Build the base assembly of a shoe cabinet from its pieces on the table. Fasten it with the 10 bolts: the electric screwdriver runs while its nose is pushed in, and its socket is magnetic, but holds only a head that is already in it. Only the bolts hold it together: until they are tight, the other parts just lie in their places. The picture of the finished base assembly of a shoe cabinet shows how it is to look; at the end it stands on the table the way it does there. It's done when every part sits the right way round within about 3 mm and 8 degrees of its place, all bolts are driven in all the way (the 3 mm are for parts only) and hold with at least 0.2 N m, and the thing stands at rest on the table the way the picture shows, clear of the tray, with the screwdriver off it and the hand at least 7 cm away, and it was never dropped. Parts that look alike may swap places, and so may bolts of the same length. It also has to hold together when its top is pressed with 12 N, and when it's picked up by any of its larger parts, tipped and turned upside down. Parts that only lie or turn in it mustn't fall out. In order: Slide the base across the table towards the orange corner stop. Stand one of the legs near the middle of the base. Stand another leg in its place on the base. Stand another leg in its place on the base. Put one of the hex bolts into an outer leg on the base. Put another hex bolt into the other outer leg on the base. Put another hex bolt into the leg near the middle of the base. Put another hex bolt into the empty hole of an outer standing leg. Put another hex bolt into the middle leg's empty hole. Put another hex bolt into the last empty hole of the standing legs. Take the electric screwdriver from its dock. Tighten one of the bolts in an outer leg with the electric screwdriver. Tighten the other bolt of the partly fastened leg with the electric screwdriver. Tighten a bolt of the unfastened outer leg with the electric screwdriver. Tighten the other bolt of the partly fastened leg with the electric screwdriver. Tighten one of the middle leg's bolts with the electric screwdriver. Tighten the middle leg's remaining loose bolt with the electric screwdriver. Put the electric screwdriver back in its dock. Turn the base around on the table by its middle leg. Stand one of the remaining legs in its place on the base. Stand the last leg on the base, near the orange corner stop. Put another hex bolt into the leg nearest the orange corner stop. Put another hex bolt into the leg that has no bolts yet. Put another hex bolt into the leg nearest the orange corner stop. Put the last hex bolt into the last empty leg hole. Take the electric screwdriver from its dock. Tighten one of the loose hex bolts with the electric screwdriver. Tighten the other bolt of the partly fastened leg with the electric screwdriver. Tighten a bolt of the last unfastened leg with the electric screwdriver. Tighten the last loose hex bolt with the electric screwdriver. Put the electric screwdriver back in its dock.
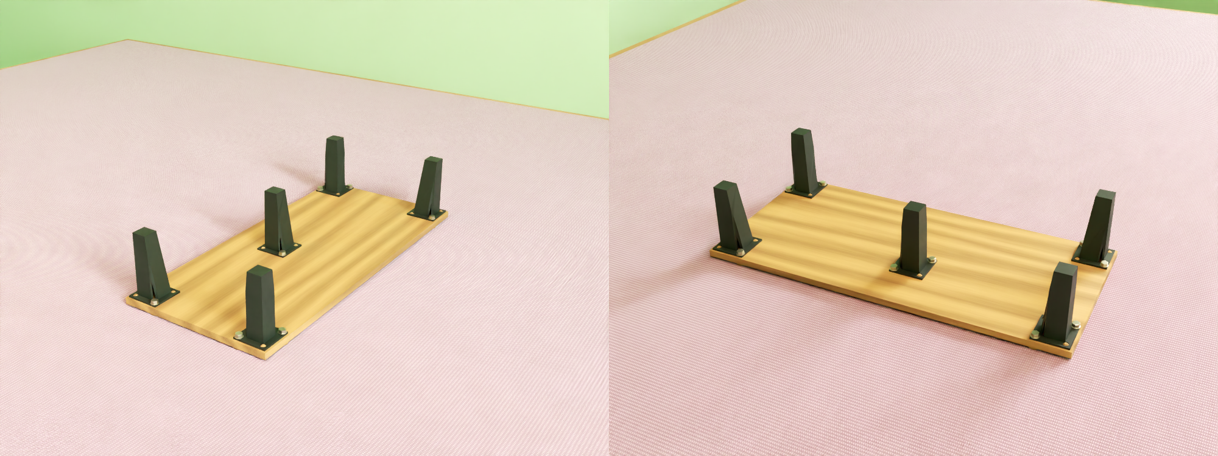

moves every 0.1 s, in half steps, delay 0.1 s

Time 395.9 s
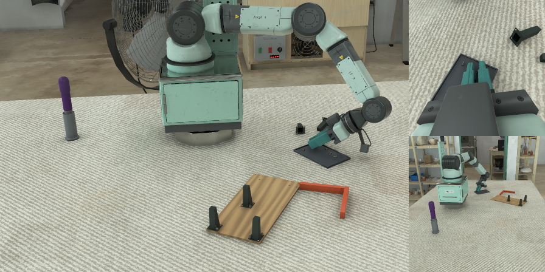C524 R570702671425559531537499593009e569611692

R500500500500500500497
hold
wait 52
R500492500
R498482500
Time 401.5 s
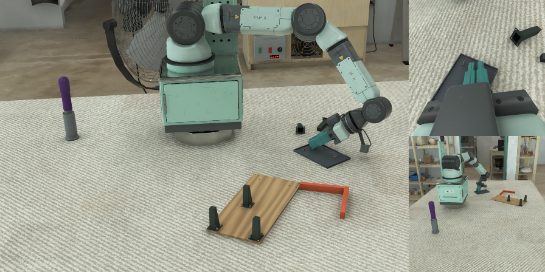C524 R570702671425559531537499593006e569611691

R497458493498502500500
R495436485496504497500
R489422463491508492500
R481422441486512487500
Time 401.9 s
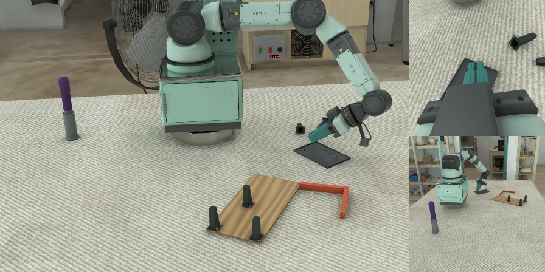C524 R569695670426560531538499592006e569604692

R472438420481516484500
R466458410479518482500
R461482407479520480500
R457500406479520480500
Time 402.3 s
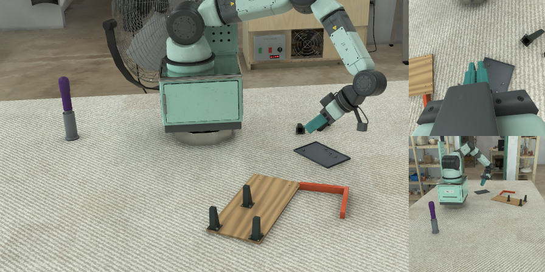C524 R564682655437571530548506588006e565587688

R453506406477520479500
R452506410477518479500
R450504409477518479500
R448504411479518480500
